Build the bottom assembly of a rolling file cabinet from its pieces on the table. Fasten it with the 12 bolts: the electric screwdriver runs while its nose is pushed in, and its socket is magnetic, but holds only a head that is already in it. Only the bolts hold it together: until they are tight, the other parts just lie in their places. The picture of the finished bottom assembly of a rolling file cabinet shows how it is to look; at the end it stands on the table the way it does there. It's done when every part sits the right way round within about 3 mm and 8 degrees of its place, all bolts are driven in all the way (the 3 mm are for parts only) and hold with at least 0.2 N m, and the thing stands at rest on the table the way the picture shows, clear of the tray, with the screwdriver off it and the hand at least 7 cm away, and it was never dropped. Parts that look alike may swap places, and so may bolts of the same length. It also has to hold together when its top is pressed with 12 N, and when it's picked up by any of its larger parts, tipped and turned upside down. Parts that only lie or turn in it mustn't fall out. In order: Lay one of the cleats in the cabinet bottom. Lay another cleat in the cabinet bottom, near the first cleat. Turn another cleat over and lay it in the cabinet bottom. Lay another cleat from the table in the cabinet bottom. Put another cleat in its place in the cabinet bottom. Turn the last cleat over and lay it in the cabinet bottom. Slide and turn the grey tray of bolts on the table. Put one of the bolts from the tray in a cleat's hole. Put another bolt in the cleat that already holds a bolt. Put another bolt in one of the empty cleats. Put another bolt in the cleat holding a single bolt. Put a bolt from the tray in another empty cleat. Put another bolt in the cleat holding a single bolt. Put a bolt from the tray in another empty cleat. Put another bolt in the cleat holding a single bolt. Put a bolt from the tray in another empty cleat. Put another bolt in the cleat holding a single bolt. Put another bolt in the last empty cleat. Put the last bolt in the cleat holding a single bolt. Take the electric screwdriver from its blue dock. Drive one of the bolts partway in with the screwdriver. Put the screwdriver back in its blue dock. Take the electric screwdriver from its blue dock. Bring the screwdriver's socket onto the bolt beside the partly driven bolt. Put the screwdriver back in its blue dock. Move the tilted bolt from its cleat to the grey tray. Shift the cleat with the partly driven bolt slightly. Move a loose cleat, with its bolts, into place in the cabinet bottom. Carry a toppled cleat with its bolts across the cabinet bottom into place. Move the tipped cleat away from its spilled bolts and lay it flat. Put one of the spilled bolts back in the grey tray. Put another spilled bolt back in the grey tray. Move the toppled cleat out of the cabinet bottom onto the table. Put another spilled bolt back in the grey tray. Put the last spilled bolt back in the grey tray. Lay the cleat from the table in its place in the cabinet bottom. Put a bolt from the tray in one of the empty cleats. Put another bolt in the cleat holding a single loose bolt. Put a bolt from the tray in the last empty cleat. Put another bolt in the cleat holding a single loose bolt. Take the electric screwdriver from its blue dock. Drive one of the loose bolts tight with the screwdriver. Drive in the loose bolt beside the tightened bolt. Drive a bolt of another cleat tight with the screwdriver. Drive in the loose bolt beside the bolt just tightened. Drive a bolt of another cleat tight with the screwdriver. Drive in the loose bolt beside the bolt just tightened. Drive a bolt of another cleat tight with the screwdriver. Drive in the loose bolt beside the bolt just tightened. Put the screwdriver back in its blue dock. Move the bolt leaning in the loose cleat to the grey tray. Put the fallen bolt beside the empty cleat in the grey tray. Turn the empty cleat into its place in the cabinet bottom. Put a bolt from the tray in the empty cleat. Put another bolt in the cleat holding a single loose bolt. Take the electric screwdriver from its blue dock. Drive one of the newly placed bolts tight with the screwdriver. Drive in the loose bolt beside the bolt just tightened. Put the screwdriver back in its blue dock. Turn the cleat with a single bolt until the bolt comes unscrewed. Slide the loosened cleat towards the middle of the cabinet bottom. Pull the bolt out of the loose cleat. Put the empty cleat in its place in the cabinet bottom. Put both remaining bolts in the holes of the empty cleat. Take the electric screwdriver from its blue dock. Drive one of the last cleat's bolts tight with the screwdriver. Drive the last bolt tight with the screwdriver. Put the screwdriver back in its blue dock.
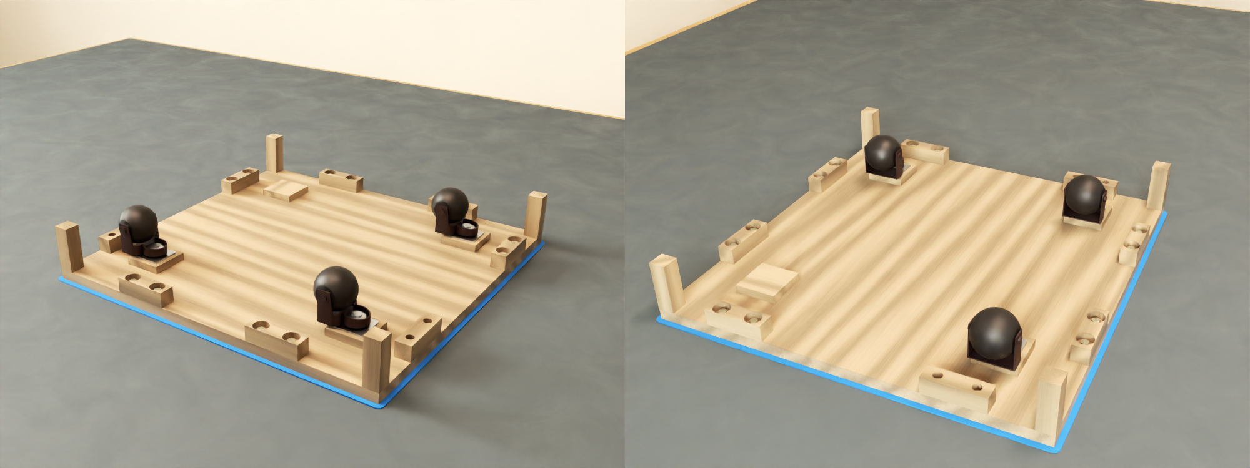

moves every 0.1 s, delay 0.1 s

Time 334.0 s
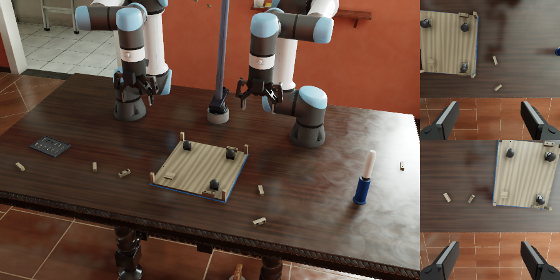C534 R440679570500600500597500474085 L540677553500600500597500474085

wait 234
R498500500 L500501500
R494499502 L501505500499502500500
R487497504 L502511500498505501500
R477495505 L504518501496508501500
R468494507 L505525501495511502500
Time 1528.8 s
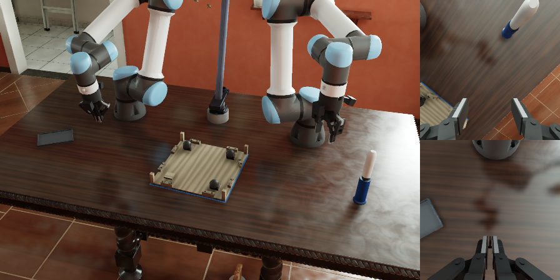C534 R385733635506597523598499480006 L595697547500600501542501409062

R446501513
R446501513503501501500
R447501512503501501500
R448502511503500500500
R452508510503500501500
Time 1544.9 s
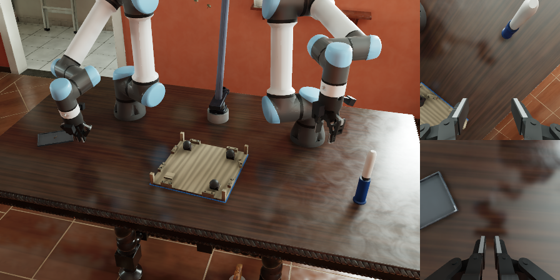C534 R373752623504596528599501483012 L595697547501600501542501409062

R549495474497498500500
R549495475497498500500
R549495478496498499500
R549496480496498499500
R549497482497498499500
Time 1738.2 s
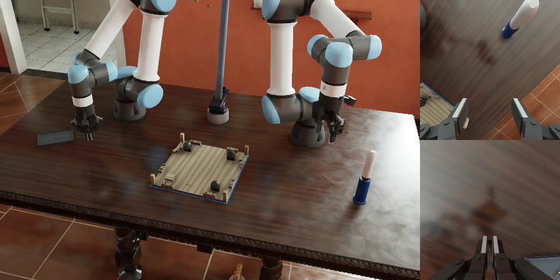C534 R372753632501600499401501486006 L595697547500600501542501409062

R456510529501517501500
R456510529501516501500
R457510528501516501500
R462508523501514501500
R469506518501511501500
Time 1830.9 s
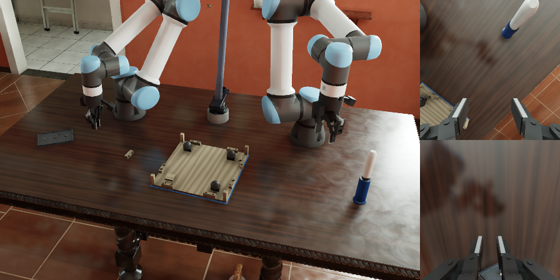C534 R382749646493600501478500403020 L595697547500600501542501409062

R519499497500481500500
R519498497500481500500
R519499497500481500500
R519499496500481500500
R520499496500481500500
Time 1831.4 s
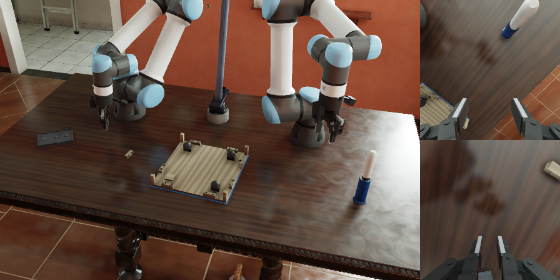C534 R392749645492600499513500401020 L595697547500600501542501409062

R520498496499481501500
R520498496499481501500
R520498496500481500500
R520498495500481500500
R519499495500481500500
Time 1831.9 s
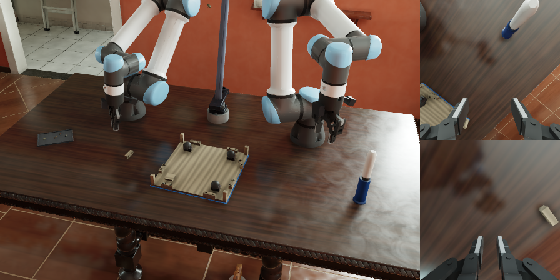C534 R402748643491600496545500410020 L595697547500600501542501409062

R519500495499481500500
R519501495499481500500
R520501496499481500500
R520501496500481500500
R519501496500481500500
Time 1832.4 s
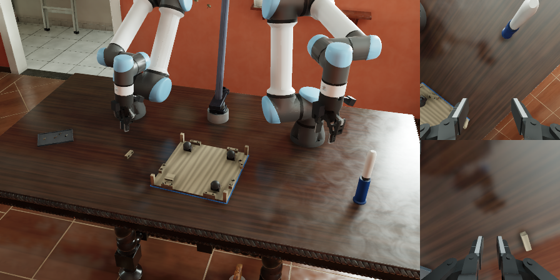C534 R414748640493599492576500435020 L595697547500600501542501409062

R519501497499481500500
R519501497499481500500
R519500496499481500500
R519500496499481499500
R520500496499481499500
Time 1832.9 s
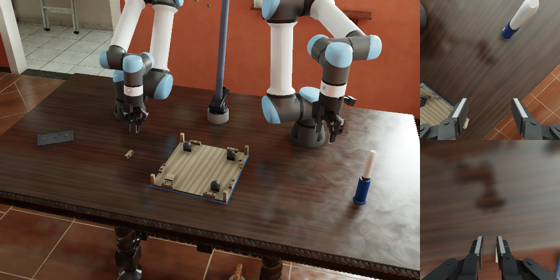C534 R424748638495599489594500466020 L595697547500600501542501409062

R520501496499481500500
R520502496499482500500
R520503496499481499500
R519503497499481499500
R519503497499481500500
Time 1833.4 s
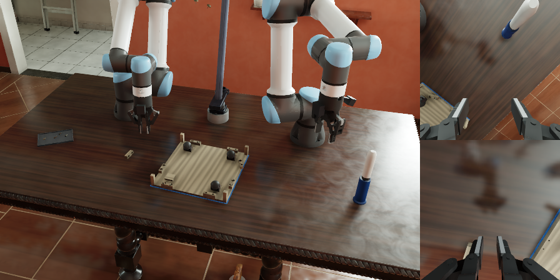C534 R435749636500599487600500501020 L595697547500600501542501409062

R520503496499481500500
R520503496499481499500
R520503496500481499500
R520503497500481499500
R519503497499481499500
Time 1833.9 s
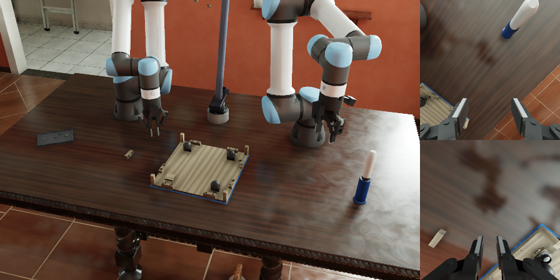C534 R446751634505599487593500537020 L595697547500600501542501409062

R519503497499481499500
R519503497499481499500
R519503497499481499500
R519503497499481499500
R520503497500481499500
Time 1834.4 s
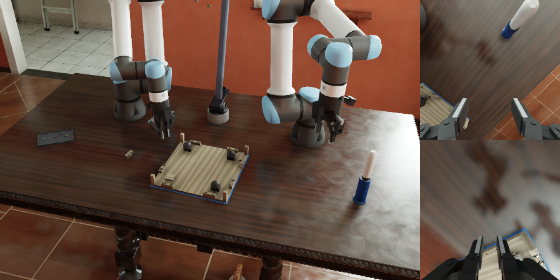C534 R456752632510599488574501567020 L595697547500600501542501409062

R520503497500481499500
R519503497499481499500
R519503496499482498500
R517503496500484498500
R514501497500486499500
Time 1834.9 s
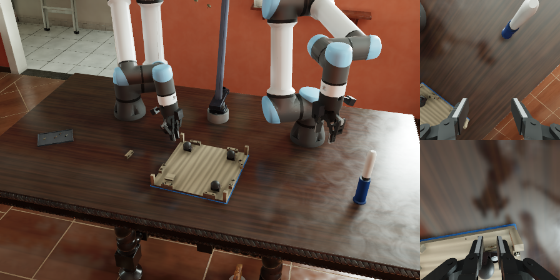C534 R467754630515599492547500589020 L595697547500600501542501409062

R510501499500489499500
R507501499500493499500
R504501499
R502500500
R501500500500500500500
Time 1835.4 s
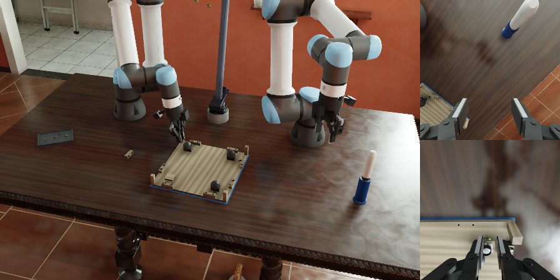C534 R471754629517598494533500594020 L595697547500600501542501409062

R500500500
hold
hold
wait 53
R500501500500500500490
R501503500
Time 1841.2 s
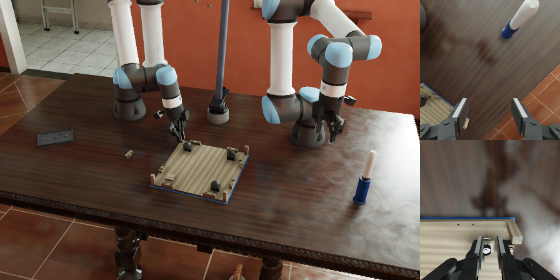C534 R471754629516598494533500594020 L595697547500600501542501409062

R501505499
R501506499
R502506499
R502505499
R501505499
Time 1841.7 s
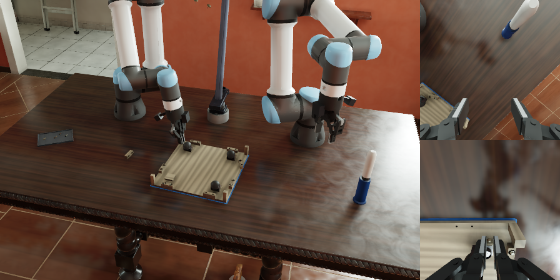C534 R472757629516598494533500594010 L595697547500600501542501409062

R501505499
R501505499
R501504499
R501503500
R500503500
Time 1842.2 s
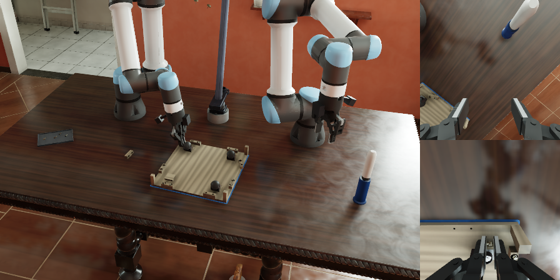C534 R473760628516598494533500594010 L595697547500600501542501409062

R500503500
R500500500
hold
hold
hold
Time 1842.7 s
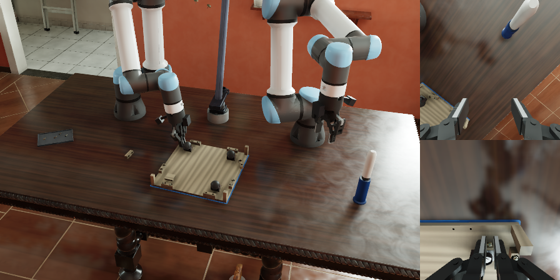C534 R473760628516598494533500594010 L595697547500600501542501409062

hold
hold
hold
hold
hold
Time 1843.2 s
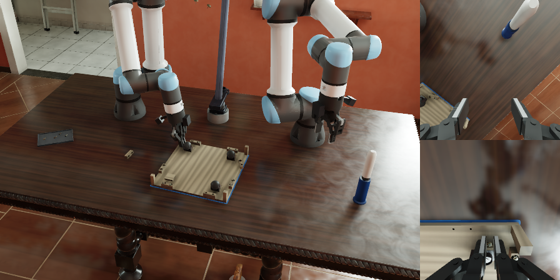C534 R473760628516598494533500594010 L595697547500600501542501409062

hold
hold
hold
hold
hold
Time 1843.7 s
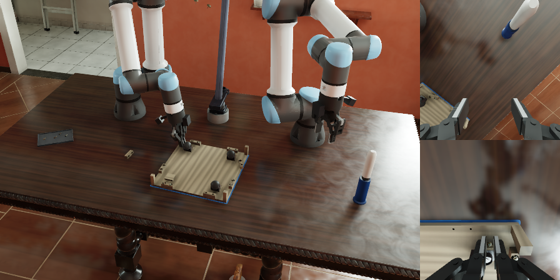C534 R473760628516598494533500594010 L595697547500600501542501409062

hold
hold
hold
hold
hold
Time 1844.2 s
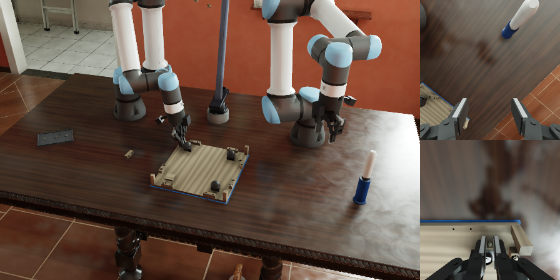C534 R473760628516598494533500594010 L595697547500600501542501409062

hold
hold
hold
hold
hold
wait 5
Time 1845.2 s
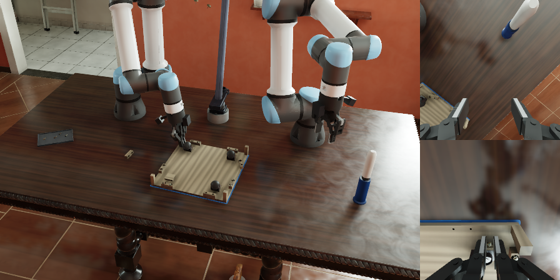C534 R473760628516598494533500594010 L595697547500600501542501409062

hold
hold
hold
hold
hold
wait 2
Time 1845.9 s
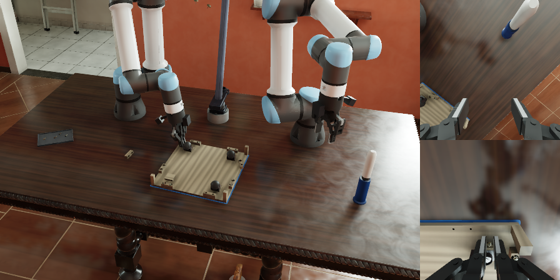C534 R473760628516598494533500594010 L595697547500600501542501409062

hold
hold
hold
hold
hold
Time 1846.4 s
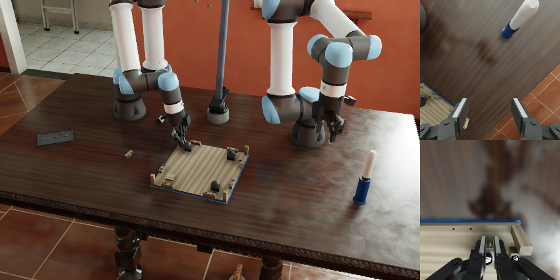C534 R473760628516598494533500594010 L595697547500600501542501409062

hold
hold
hold
hold
hold
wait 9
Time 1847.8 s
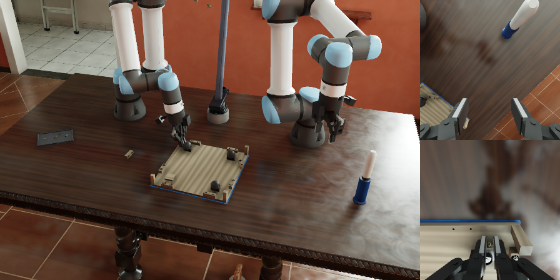C534 R473760628516598494533500594010 L595697547500600501542501409062

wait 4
R500502500
hold
R500503501
hold
R500500500
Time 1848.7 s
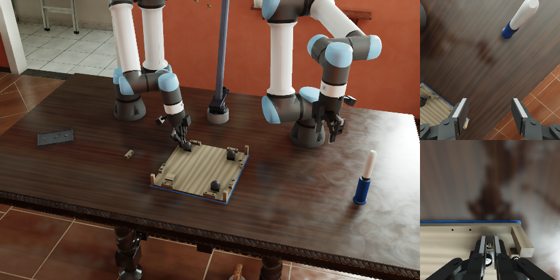C534 R473761628516598494534500594010 L595697547500600501542501409062

hold
hold
hold
hold
hold
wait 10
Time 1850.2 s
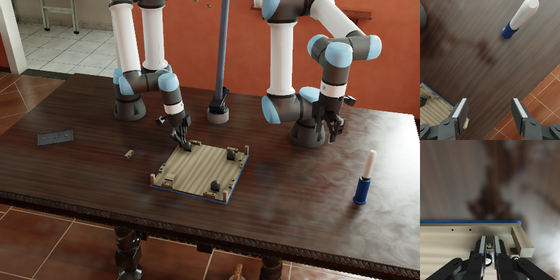C534 R473761628516598494533500594010 L595697547500600501542501409062

hold
hold
hold
hold
hold
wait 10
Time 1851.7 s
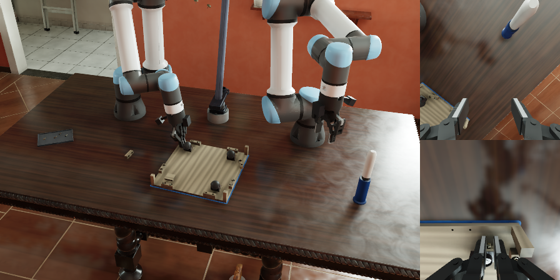C534 R473761628516598494533500594010 L595697547500600501542501409062

hold
hold
hold
hold
hold
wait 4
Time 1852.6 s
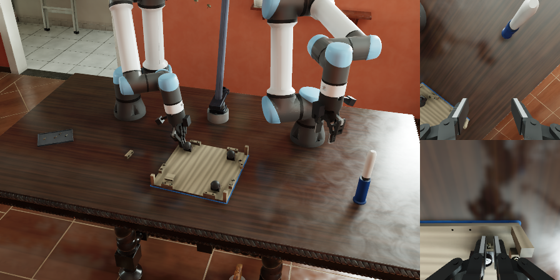C534 R473761628516598494533500594010 L595697547500600501542501409062

hold
hold
hold
hold
hold
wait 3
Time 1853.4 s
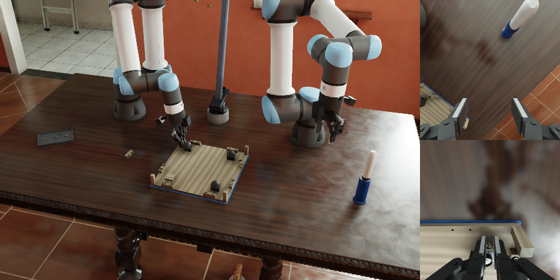C534 R473761628516598494533500594010 L595697547500600501542501409062

hold
hold
hold
hold
hold
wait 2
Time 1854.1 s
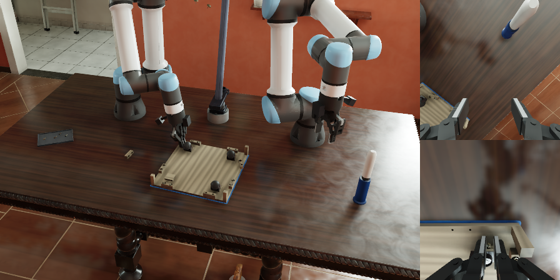C534 R473761628516598494533500594010 L595697547500600501542501409062

hold
hold
hold
hold
hold
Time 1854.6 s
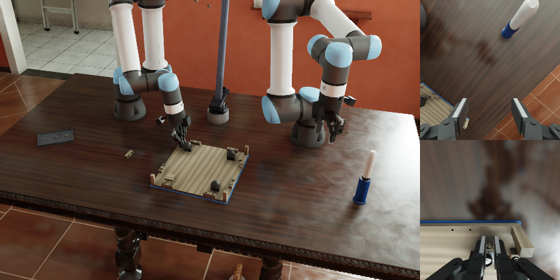C534 R473761628516598494533500594010 L595697547500600501542501409062

R499500500
R499501500
hold
R500501500500500500489
hold
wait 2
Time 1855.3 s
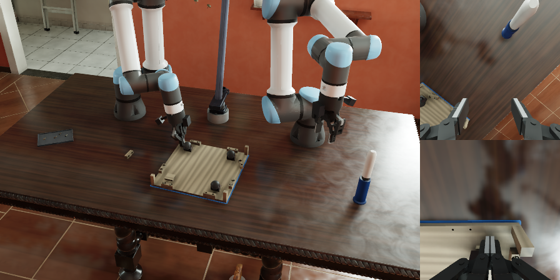C534 R473761628517598494534500594000 L595697547500600501542501409062

hold
hold
hold
hold
hold
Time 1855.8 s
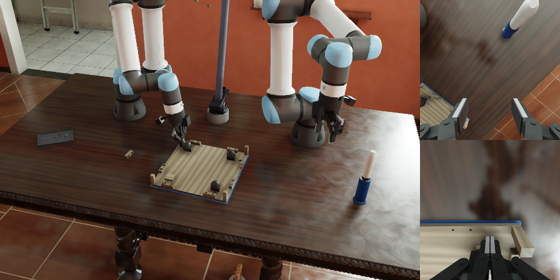C534 R473761628517598494533500594000 L595697547500600501542501409062

hold
hold
hold
hold
hold
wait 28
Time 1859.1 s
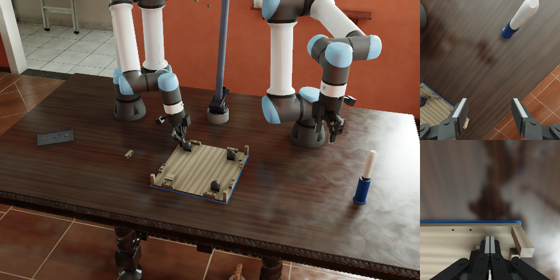C534 R473761628517598494533500594000 L595697547500600501542501409062

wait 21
R500501500
R500500500
R500498500
R502497501
R504498501
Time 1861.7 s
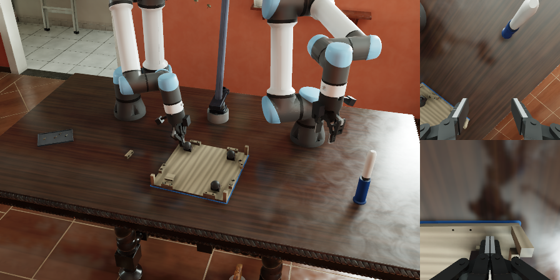C534 R473760628517598494533500594000 L595697547500600501542501409062

R503499501
R499500500
hold
hold
hold
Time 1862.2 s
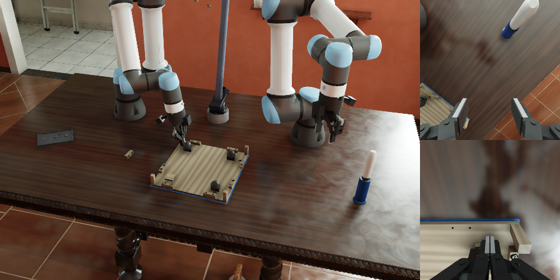C534 R473760628517598494533500594000 L595697547500600501542501409062

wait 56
R500500500500500500514
R501500500500500500507
R502500501
R502500501
hold
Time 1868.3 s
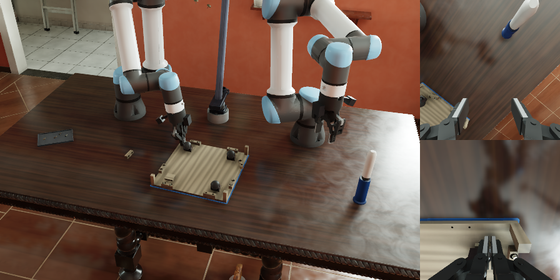C534 R474760629516598494533500594004 L595697547500600501542501409062

hold
R500501500
R500502500
hold
R500501500
hold
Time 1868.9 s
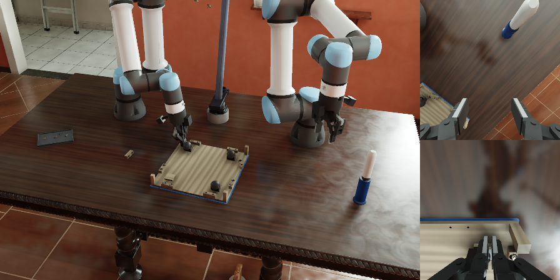C534 R474760629517598494533500594004 L595697547500600501542501409062

R499501500
R498501500
hold
R498501500
R497501500
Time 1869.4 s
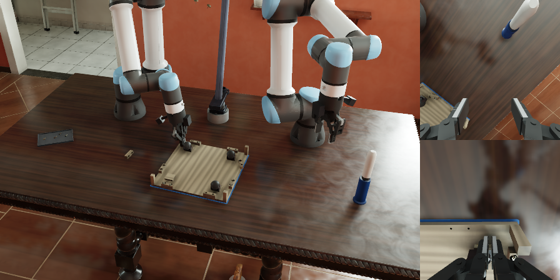C534 R473760629517598494533500594004 L595697547500600501542501409062

R497501500
hold
R497500500
R496500500
R496500500
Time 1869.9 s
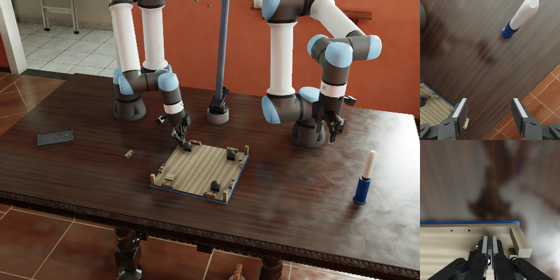C534 R472761629517598494534500594004 L595697547500600501542501409062

R496500500
hold
R496498500
R496496500
R497494500
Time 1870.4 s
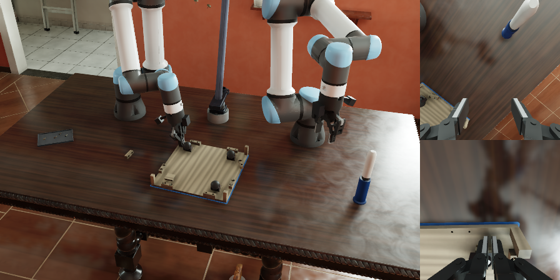C534 R472760629516598494535500594004 L595697547500600501542501409062

R498493501500499500518
R498492500
R499491498
R500493497
R500494498
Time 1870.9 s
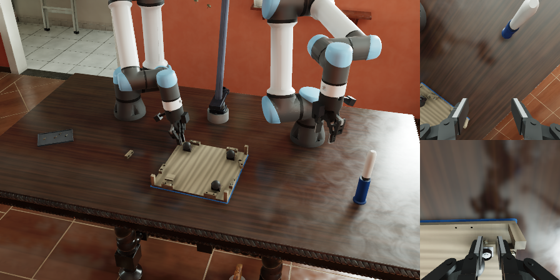C534 R471756628516598494534500594021 L595697547500600501542501409062

R500497499
hold
hold
hold
hold
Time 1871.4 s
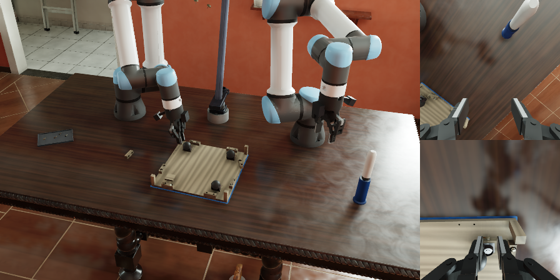C534 R471755628516598494534500594021 L595697547500600501542501409062

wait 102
R500499500
R500497500
R499494500
R499491500
R500488500
R501487500500500500540
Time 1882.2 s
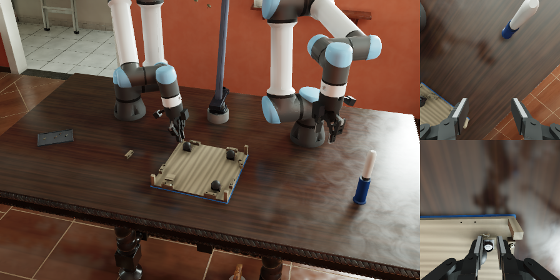C534 R471751628517598494534500594021 L595697547500600501542501409062

R501490502500499500540
R502495505500499500535
R503499508
R504503511
R503506511500499500500
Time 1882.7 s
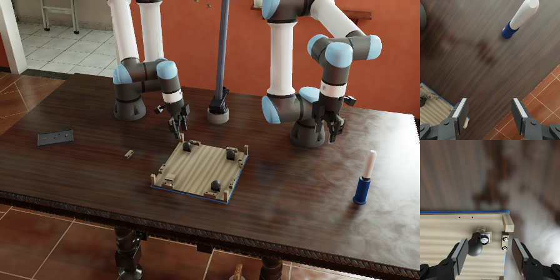C534 R472749631517598494533500594064 L595697547500600501542501409062

R503508509
R502509506
R501510503
R501510500
R501510500
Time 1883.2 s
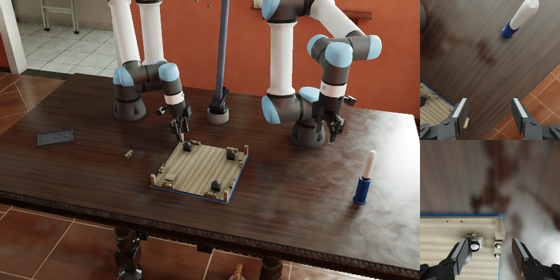C534 R473754634517598494532500595064 L595697547500600501542501409062

R500510500
R500510500
R501509499
R501506499
R501503500
